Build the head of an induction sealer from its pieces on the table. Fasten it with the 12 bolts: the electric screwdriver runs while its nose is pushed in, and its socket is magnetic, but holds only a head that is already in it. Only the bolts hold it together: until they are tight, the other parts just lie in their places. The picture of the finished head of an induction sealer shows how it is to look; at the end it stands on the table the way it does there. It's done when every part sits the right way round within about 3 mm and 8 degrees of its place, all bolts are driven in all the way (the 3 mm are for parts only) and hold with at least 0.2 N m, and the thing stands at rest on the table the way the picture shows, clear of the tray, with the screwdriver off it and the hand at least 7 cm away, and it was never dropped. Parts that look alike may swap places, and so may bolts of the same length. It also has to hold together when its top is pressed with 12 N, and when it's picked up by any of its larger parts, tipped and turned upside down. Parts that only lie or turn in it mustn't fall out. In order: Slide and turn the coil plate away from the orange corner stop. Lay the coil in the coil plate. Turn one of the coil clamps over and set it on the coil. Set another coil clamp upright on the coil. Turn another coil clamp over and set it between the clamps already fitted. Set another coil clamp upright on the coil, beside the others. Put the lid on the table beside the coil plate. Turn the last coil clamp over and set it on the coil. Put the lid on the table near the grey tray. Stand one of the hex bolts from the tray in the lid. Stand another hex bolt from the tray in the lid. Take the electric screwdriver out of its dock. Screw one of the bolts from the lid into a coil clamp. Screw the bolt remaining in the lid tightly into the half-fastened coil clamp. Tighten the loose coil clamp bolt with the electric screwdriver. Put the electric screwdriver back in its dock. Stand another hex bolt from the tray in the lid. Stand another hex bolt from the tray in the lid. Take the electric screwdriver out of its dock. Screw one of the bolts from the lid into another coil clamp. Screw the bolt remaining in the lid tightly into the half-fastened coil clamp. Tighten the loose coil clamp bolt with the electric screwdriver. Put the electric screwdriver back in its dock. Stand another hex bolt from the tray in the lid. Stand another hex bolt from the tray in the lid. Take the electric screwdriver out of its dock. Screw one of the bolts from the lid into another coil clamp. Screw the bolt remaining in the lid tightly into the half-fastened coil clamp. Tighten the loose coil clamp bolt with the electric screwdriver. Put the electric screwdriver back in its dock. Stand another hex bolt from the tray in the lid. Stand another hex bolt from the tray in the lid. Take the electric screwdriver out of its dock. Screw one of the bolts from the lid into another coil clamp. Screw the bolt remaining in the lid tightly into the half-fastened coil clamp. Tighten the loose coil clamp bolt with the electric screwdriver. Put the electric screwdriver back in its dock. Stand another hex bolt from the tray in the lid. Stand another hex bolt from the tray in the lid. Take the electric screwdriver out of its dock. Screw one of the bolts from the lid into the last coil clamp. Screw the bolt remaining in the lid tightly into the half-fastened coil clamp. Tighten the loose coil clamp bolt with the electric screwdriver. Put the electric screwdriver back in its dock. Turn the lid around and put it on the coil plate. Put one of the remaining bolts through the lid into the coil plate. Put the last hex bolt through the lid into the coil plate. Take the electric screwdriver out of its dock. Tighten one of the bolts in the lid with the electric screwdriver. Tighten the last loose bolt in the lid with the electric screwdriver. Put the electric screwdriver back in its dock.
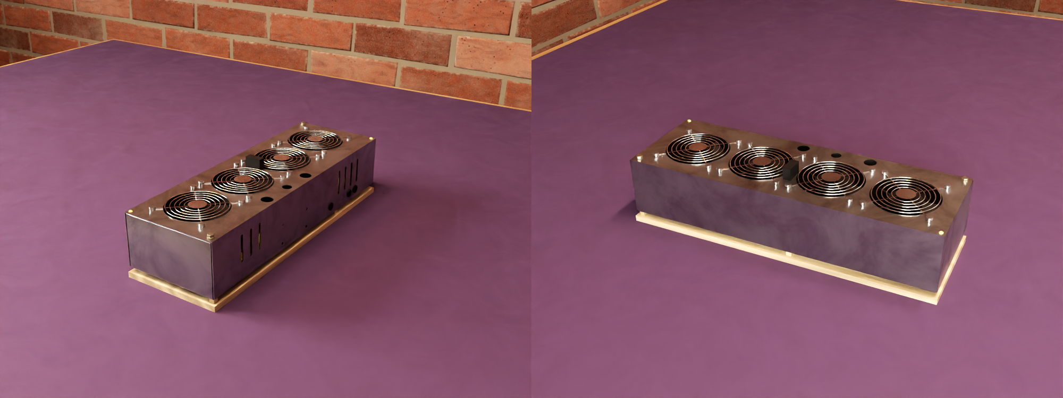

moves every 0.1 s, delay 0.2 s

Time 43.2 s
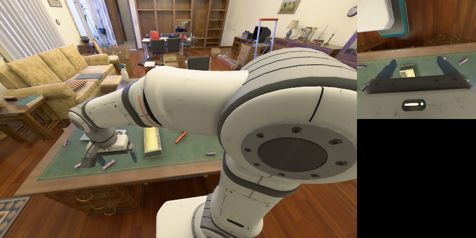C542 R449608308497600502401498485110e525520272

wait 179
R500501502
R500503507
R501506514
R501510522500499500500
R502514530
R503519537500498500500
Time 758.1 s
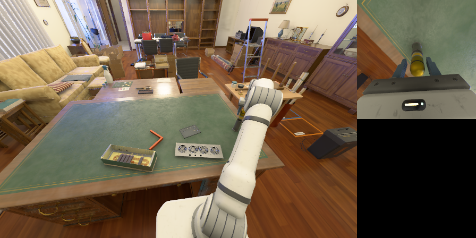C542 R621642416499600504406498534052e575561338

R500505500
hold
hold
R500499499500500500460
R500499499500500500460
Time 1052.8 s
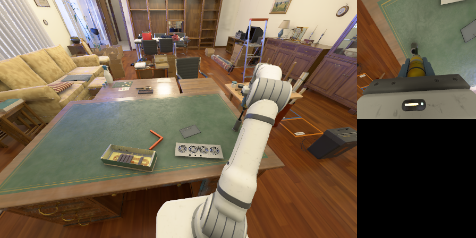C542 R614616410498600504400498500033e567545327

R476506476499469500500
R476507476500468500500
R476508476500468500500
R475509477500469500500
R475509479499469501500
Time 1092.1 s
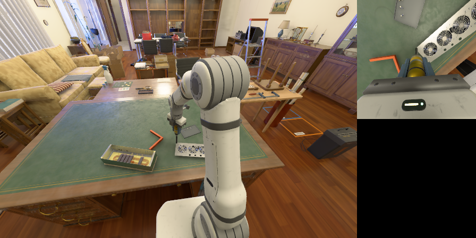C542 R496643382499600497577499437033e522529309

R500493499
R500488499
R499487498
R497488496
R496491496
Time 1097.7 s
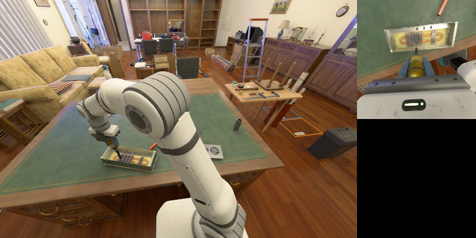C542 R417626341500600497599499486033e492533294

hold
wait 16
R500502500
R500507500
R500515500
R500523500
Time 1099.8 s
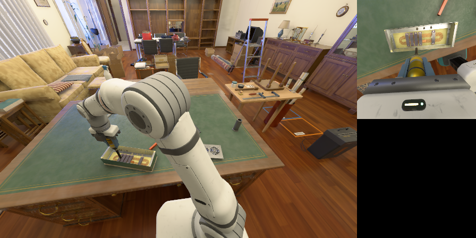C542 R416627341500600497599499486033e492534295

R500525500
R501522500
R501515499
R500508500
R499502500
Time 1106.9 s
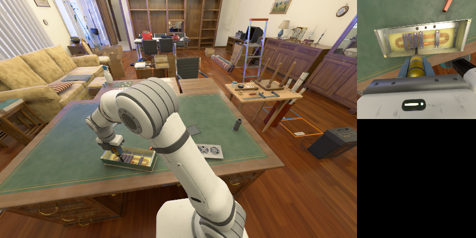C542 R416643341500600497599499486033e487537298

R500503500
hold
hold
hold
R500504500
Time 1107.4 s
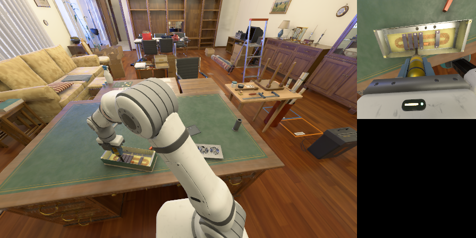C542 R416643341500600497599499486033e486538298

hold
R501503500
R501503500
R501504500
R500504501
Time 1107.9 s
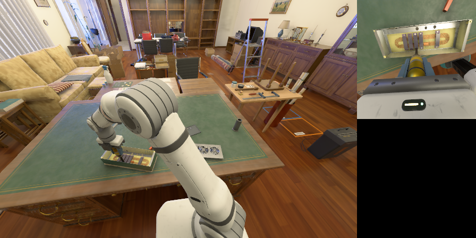C542 R416643341500600497599499486033e486538298

hold
R500503500
hold
R501504500
hold
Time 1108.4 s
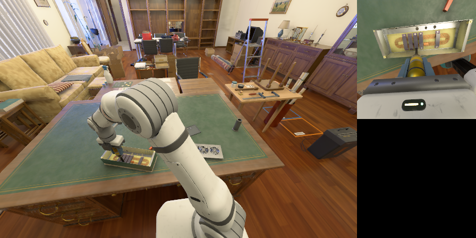C542 R416644341500600496599499486033e486538298

hold
R500503500
hold
R500504500
hold
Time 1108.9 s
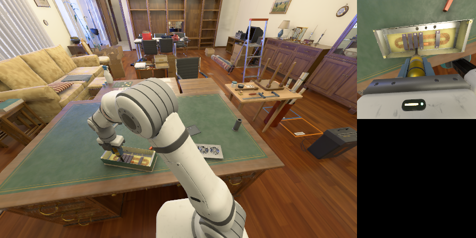C542 R416644341500600497599500486033e486538298

hold
hold
hold
hold
hold
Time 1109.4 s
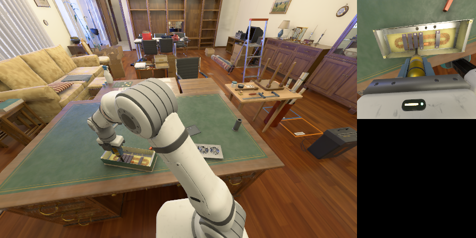C542 R416644341500600497599499486033e486538298

hold
R501504500
hold
hold
hold
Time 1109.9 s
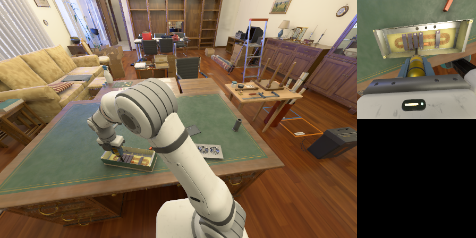C542 R416644341500600497599500486033e486538298

hold
hold
hold
hold
hold
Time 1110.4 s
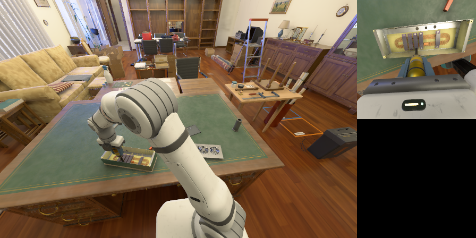C542 R417644341500600497599500486033e486538298

R500503500
R500501500
R500498500
R500497500
R500497500
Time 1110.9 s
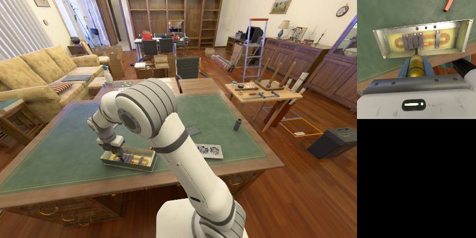C542 R417644341500600497599499486033e486538298

R500495500
R500494500
R500495500
R500498500
hold
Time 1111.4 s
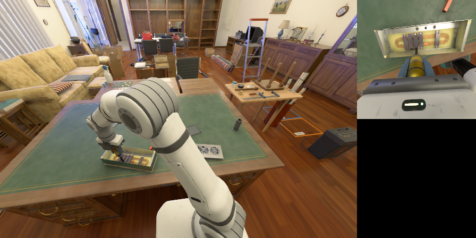C542 R416642341500600497599499486033e487537298

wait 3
R500498500
R500496500
R501494501
R501491503
R502491508
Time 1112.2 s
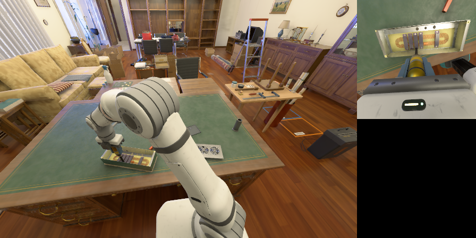C542 R417641341500600497599499486033e487537298

R502493515
R503496522
R504499526
R504501524
R504503518
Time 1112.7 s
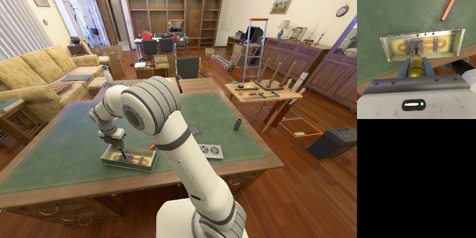C542 R418638350500600497599499486033e488538301

R503503511
R501503505
R500502501
hold
hold
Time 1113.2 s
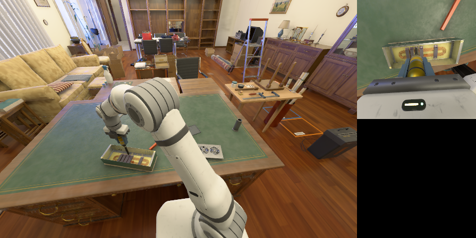C542 R419640356500600497599499486033e487540305

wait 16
R500500500
R500501501
R500502501
R500501500
R500501499
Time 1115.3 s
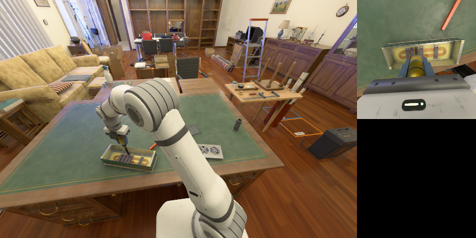C542 R419641356500600497599499486033e487540305

R500501499
R500502500
R501502500
R500499500
hold
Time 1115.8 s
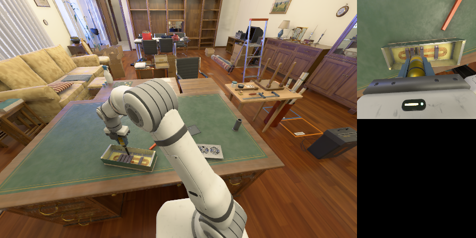C542 R419642356500600497599499486033e486541305

hold
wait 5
R501501499
R501504499
R501505499
hold
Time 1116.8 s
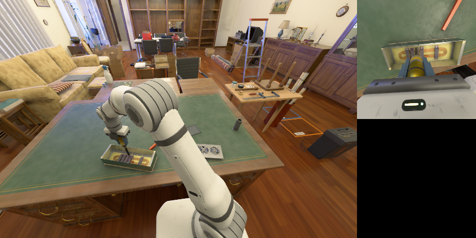C542 R419642356500600497599499486033e486541305

hold
R500503500
hold
R500503499
R500503499
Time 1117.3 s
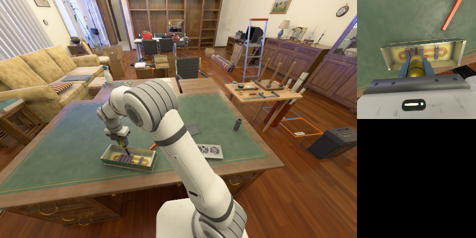C542 R419643356500600497599499486033e486541305

R500503499
hold
R501504500
hold
R500503500
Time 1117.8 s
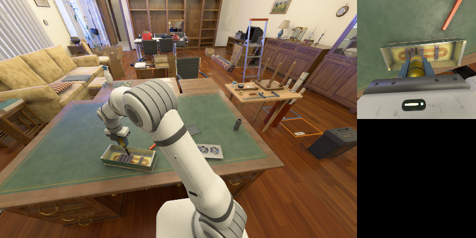C542 R419644355500600498599499486033e486541305

R500503500
R500504500
hold
hold
R500504499
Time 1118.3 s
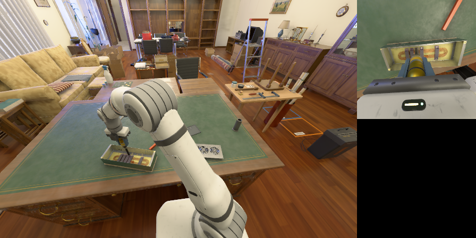C542 R419644356500600497599500486033e486541306

hold
hold
hold
hold
R500504500
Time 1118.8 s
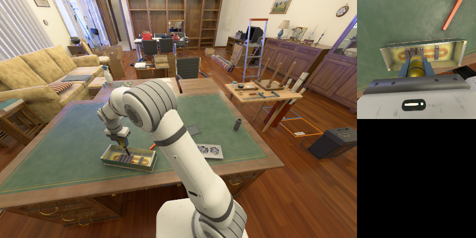C542 R419644356500600497599499486033e486541305

hold
hold
hold
hold
hold
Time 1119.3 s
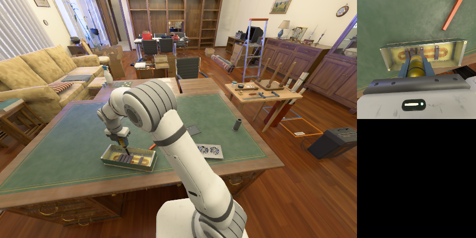C542 R419644356500600497599499487033e486541306

hold
hold
R500504500
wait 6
R500503500
R501501500
R501498500
R501497499
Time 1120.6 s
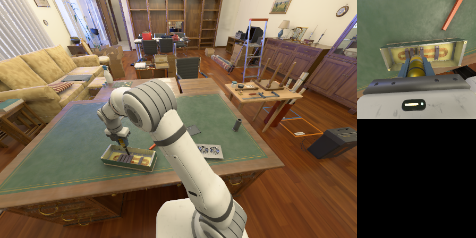C542 R419644356500600497599499486033e486541306

R500497499
R500495500
R500494500
hold
hold
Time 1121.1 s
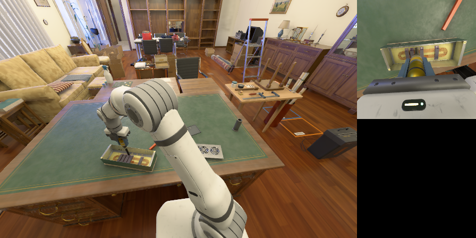C542 R419643355500600497599499486033e487541305

hold
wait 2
R501497501499500500500
R502497506495500501500
R503498509492500501500
R502498506495500501500
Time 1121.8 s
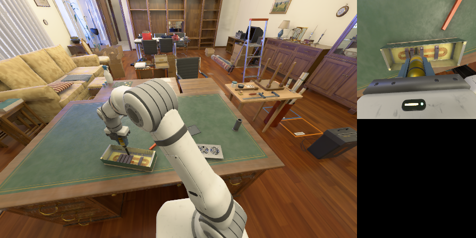C542 R419643356500600495599499486033e487541307

R500499500500500500500
R499499493506500499500
R498499488511500498500
R498499487512500498500
R498499489509500498500
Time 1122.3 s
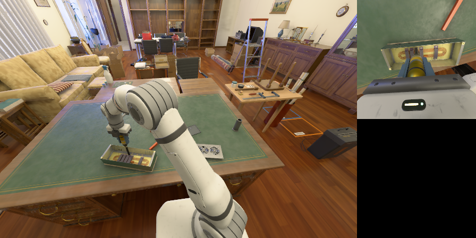C542 R419643357499600492599499486033e486542307

R499500495504500499500
R500500499500500500500
R502499505494500501500
R503498508491500501500
R502498506493500501500
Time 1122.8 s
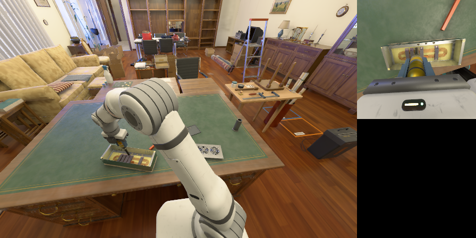C542 R419643353501600505599499486033e487539303

hold
hold
hold
hold
hold
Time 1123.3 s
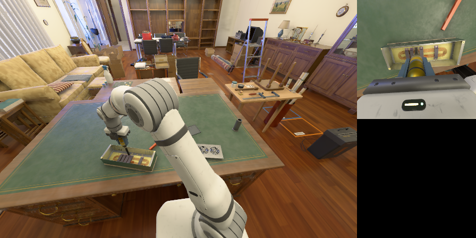C542 R419642355500600497599499486033e487540305

hold
R500498499
R500495499
R500490499
R500484500
R500479501
R502476501500501500500
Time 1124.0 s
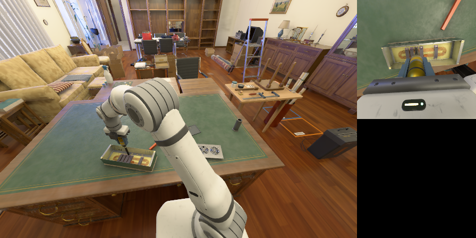C542 R419640355500600497599499487033e488539304

R506476501500503500500
R514479504500507500500
R524483508500512500500
R534488511500517500500
R541492513500521500500
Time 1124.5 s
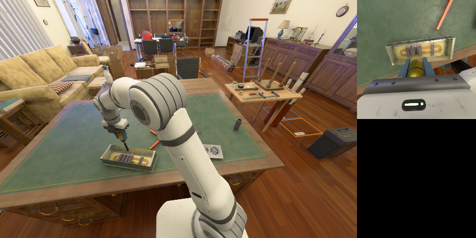C542 R422629356500600497598499481033e492536302

R546494515500523499500
R549495516500524499500
R551496516500524500500
R551497515500525500500
R551496516500525499500
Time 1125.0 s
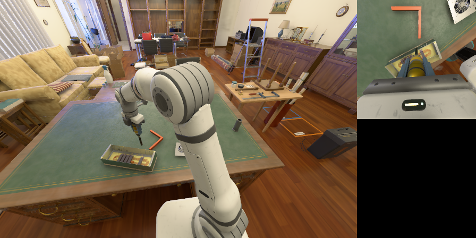C542 R448625366498600496581499442033e508529301

R550495517500524499500
R550495516500524499500
R551495516500525499500
R552496515500525500500
R552496515500524500500
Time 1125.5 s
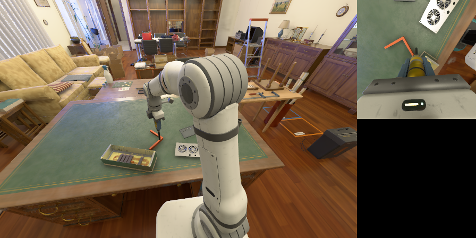C542 R476623376497600497546499411033e519526300

R552495516500524499500
R551495516500524499500
R551495516500524499500
R550495515500525499500
R550495515500525499500
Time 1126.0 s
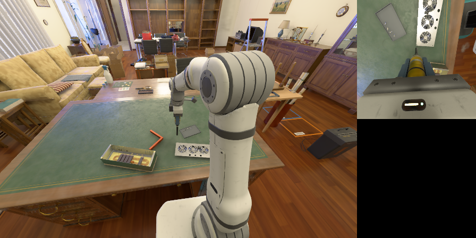C542 R503622384496600498506498400033e526525300

R550495516501524499500
R550496517500524500500
R550496517500525500500
R550496517500525499500
R551495516500524499500
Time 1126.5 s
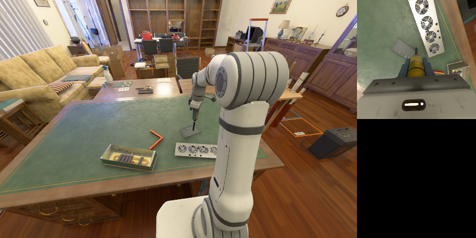C542 R534619393495600500456498410033e536527306

R550494516500524500500
R550494516500524500500
R549494515500524499500
R549495515500525499500
R550496514500525499500
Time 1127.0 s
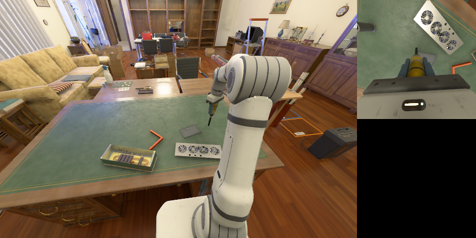C542 R563617401495600501421497439033e545531314

R551496514500524500500
R551496515500524500500
R550496516500524499500
R549496516500524499500
R547496515500523499500
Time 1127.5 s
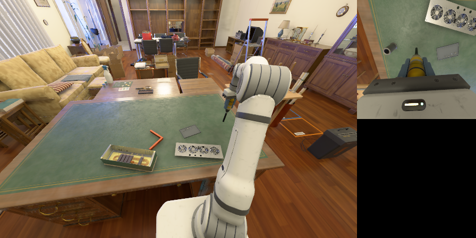C542 R590615408497600502402497481033e557540324

R545497514500522500500
R540498512501520500500
R533498509501517499500
R525498506500513499500
R517498505500508500500
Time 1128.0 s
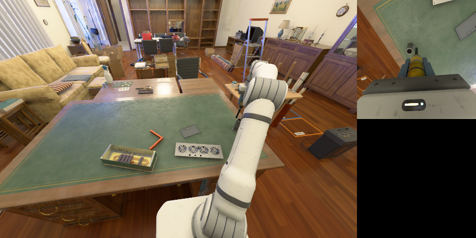C542 R612614414498600503402497519033e568551332

R511499503500505500500
hold
R500498500
hold
R500499500
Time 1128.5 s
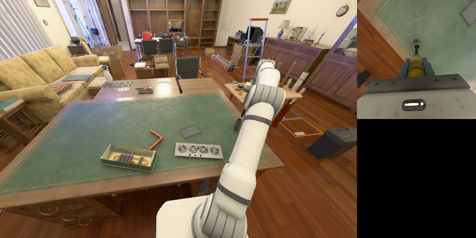C542 R621613416499600503406498533033e573557336

hold
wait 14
R500500500
R500503500
R500508500
R500513500501500500500
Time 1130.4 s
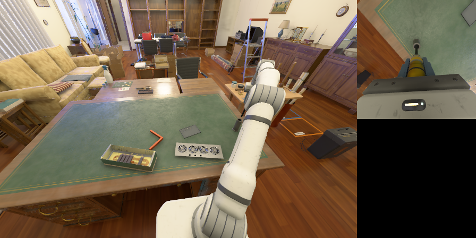C542 R621614416499600503406498533033e573557336

R500518500
R500522500
R500525500
R499528499
R499530499
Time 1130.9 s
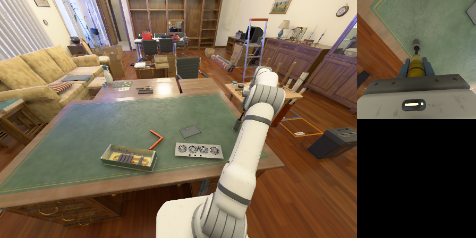C542 R621625417499600504406497533033e574558337

R500532499
R501531499
R501526499
R500518499
R499512499
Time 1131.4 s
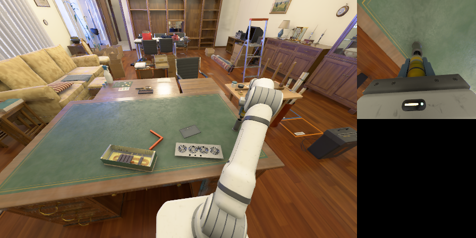C542 R621641416499600504406497533033e575560338

R499507500
R500505500
R501504499500500500521
hold
hold
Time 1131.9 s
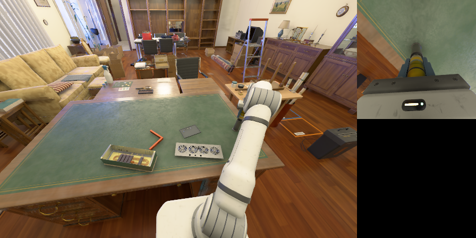C542 R621647417498600505406497533033e575562339

hold
hold
hold
hold
hold
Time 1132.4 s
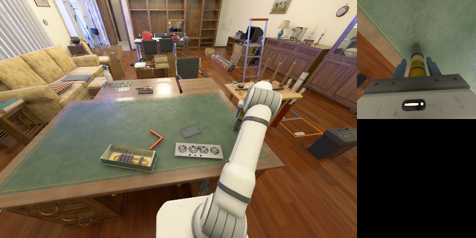C542 R621647416499600504406497533054e575562339

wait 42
R500498500
R499495500
R499491500
R500486500
R501481500
R500476499
